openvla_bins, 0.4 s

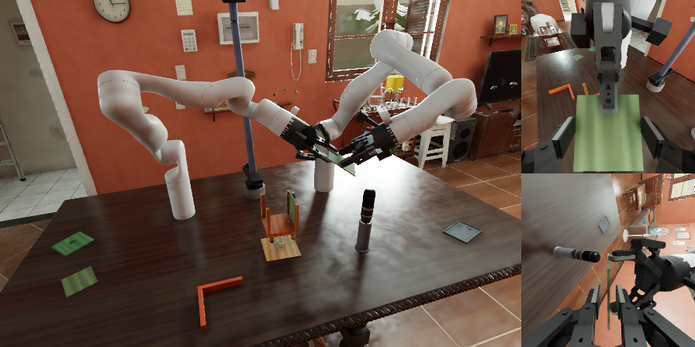R 199 -61 830, 84 54 4, 48 -72 -50, 22. L 242 -48 824, -79 44 44, 25 -43 87, 85. Camera 665, -5 -90 -43

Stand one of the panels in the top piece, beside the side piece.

128 128 128 128 128 128 0 128 128 128 128 128 128 237
